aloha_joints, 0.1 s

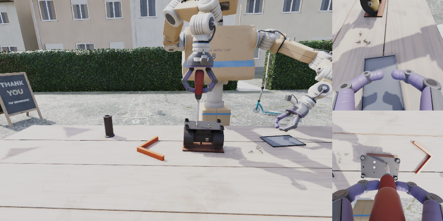R joints 115 -3 -130 55 -72 43 -125, 493 -161 239, -3 -2 -100, -1 -100 2, 23, tips 0 -21 130, 0 19 130. L joints 49 52 -68 90 -51 12 120, 390 208 52, 10 -68 -72, -100 -8 -5, 13, tips 0 15 130, 0 -15 130. Torso joints 508. Base. Camera 1154 -239 366, -96 -7 -28, -6 100 -2
[0.864, 0.915, -1.195, 1.570, -0.884, 0.205, 2.102, 0.10, 0.000, 0.015, 0.130, 0.000, -0.015, 0.130, 2.001, -0.044, -2.269, 0.952, -1.254, 0.751, -2.177, 0.18, 0.000, -0.021, 0.130, 0.000, 0.019, 0.130, 0.508, 0.000, 0.000, 0.000]

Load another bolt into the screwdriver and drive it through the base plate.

[0.863, 0.915, -1.195, 1.569, -0.883, 0.206, 2.101, 0.10, 0.000, 0.015, 0.129, 0.000, -0.014, 0.130, 1.996, -0.047, -2.271, 0.950, -1.252, 0.746, -2.175, 0.07, 0.000, -0.007, 0.122, 0.000, -0.003, 0.116, 0.508, 0.000, 0.000, 0.000]
